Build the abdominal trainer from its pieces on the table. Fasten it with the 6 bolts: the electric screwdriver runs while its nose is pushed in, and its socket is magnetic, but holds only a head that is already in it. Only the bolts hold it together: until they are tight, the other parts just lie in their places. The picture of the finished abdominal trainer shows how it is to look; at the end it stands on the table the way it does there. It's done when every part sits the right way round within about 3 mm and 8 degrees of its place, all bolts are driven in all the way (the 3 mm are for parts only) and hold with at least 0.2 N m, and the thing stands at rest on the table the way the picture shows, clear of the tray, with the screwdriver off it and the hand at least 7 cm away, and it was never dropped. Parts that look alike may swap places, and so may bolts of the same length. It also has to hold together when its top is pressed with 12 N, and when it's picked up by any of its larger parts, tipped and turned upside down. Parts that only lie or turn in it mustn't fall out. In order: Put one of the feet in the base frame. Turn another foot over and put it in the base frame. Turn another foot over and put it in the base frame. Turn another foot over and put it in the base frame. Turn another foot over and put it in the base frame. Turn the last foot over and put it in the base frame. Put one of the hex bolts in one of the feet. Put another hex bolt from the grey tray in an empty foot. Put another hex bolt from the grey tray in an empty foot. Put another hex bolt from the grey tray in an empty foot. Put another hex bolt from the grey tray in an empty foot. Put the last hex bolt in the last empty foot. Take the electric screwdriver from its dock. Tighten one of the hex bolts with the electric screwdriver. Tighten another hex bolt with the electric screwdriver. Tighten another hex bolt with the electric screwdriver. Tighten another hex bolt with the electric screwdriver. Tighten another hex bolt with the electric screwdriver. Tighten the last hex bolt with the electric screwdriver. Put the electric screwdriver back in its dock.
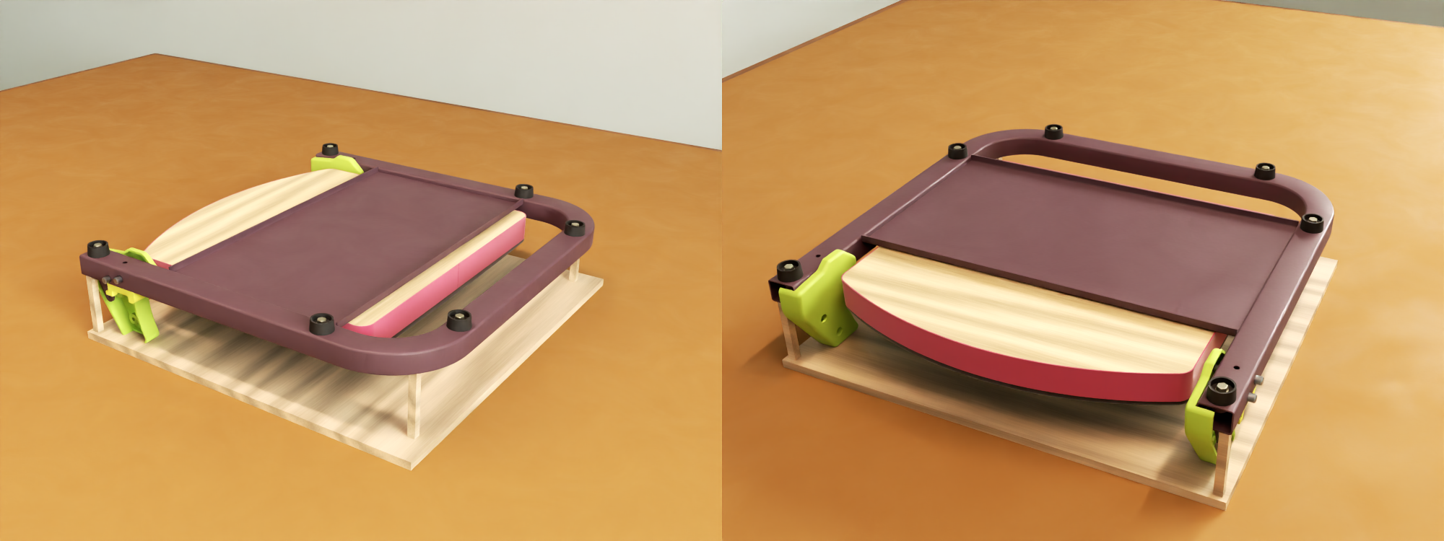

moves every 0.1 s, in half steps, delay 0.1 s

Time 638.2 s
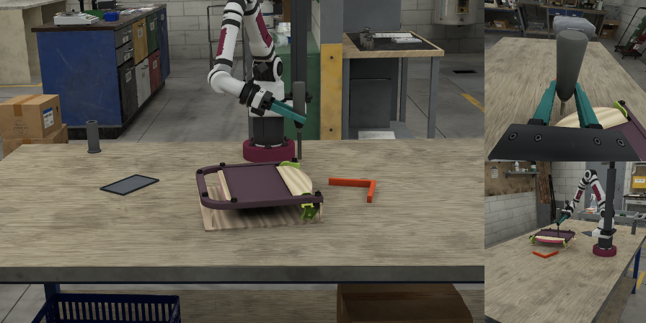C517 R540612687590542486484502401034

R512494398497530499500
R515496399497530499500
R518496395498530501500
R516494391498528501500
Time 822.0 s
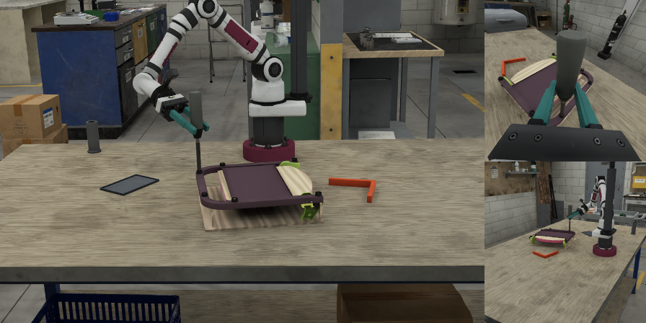C517 R470615678566541438431501428034

R499500503
hold
R497500499
hold
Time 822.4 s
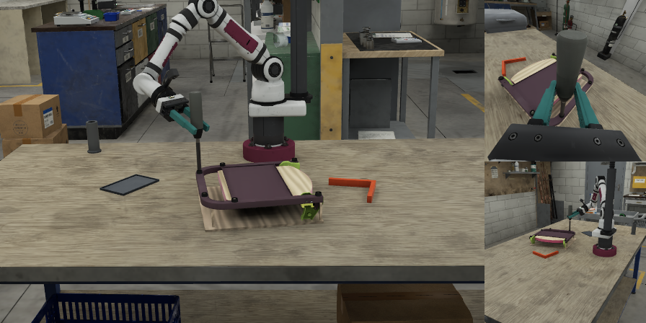C517 R470615678566541437431501428034

R499502498
R502502499
R502500499
R503500501
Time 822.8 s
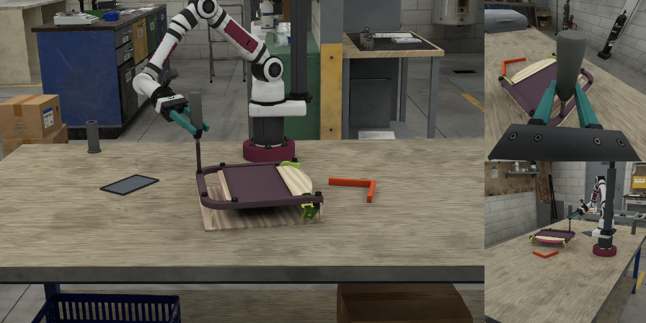C517 R470615678566541437431502428034

hold
hold
R501500502
hold
R500502500
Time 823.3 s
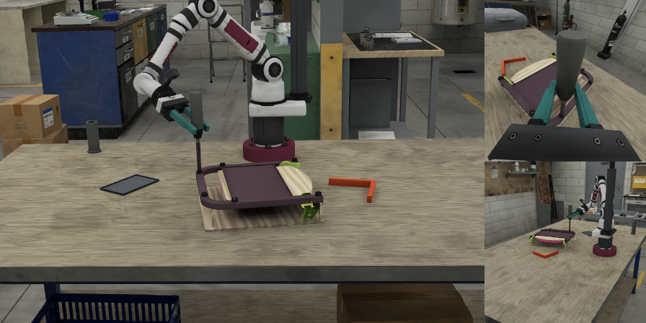C517 R470615678566541437431501428034

hold
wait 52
R498500501
R497500499
R498502497
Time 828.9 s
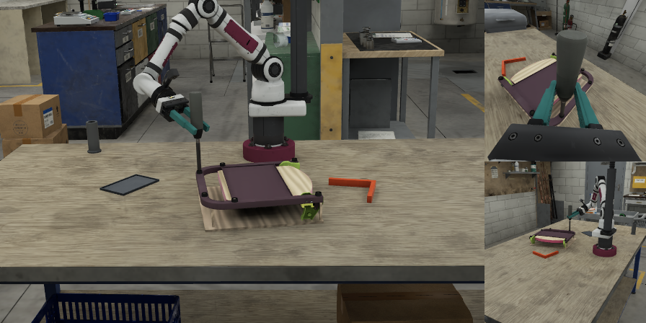C517 R470615678566541437431501428034

hold
R502500499
hold
R503500501
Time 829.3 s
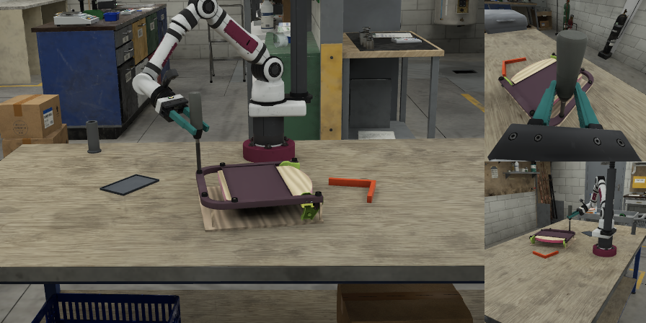C517 R470615678566541438431502428034

hold
R501500502
R499500503
hold
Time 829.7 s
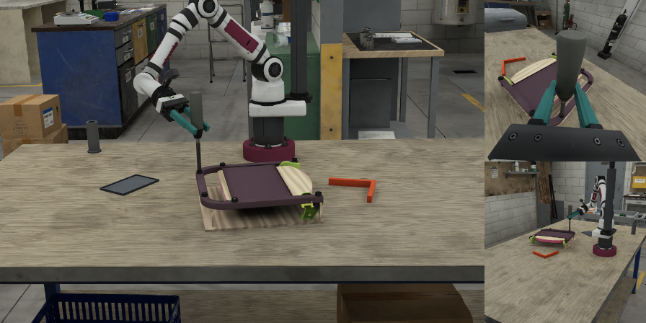C517 R470615678566542438431501428034

R498500501
R498502501
R497502499
R497500499
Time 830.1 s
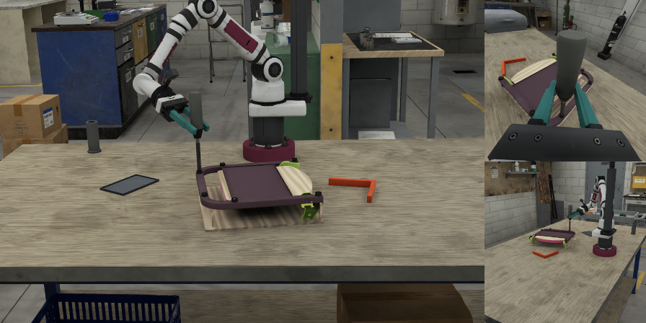C517 R470615678566541437431501428034

R499500498
hold
hold
R501500502
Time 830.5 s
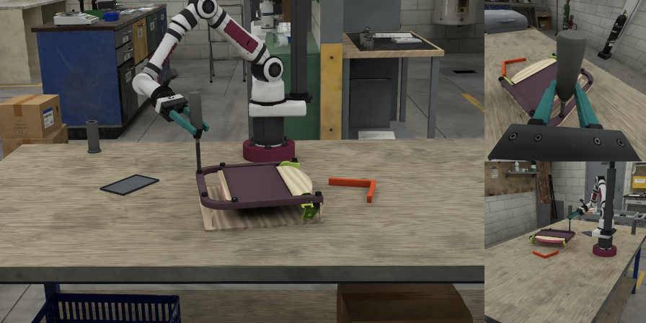C517 R470615678567541438431502428034

hold
hold
hold
hold
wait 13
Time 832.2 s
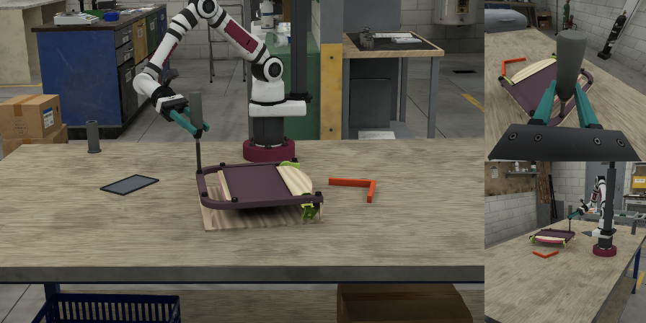C517 R470615678566541437431501428034

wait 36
R500502500
hold
R500504500
hold
R500504500
R500504500
hold
R500504500
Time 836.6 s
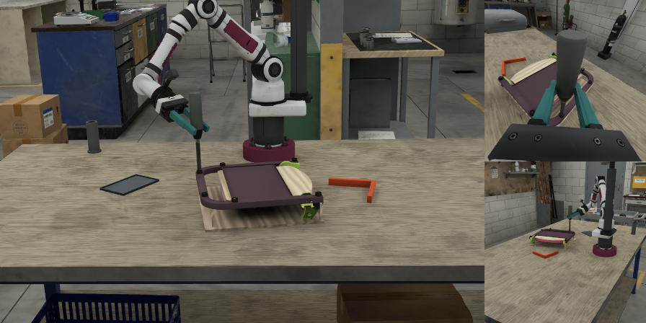C517 R470615678566541437431502428034

hold
hold
R500504500
hold
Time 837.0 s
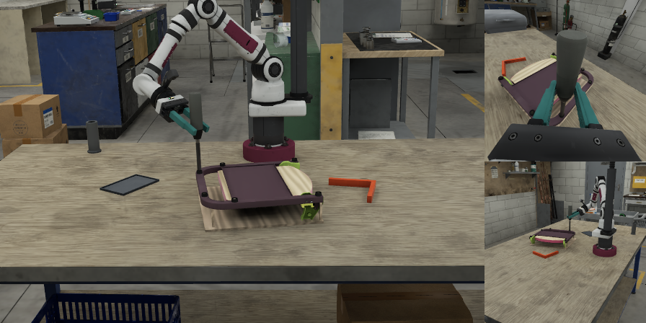C517 R470616678566541437431502428034

hold
R500504500
hold
R500506500
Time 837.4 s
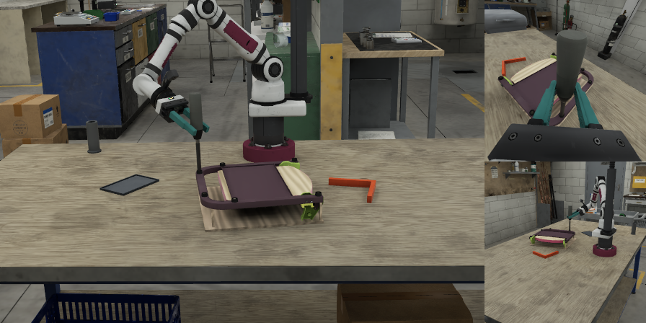C517 R470616678566541438431502428034

hold
R500504500
hold
hold
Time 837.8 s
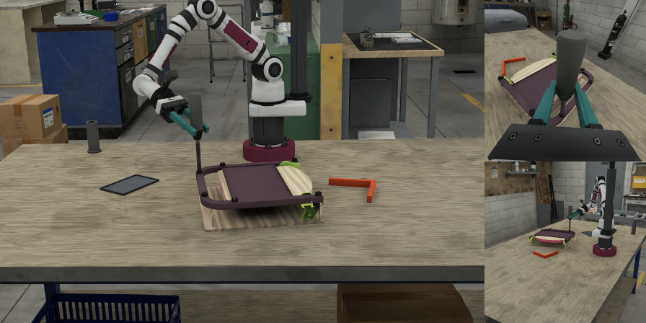C517 R470616678566541438431502428034

hold
hold
hold
hold
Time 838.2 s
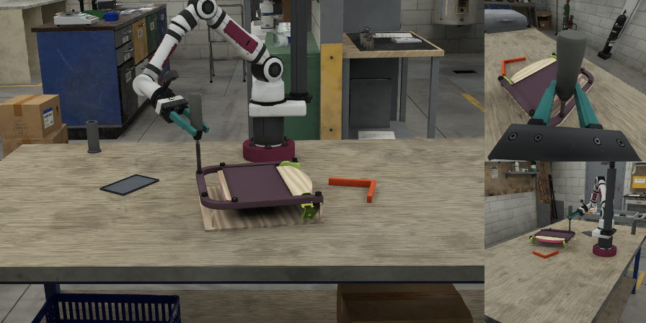C517 R470616678566541438431502428034

hold
hold
hold
R500504500
R500506500
